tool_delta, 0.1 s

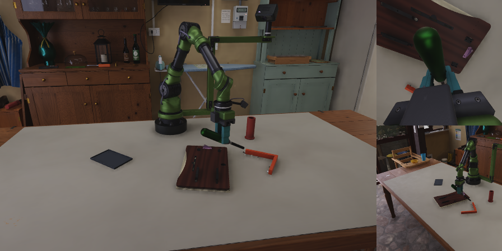R 133 410 914, 2 100 -1, -44 2 90, 32. Camera 507, 0 36 93, 100 0 0

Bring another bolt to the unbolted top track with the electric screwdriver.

R501479500500500482490
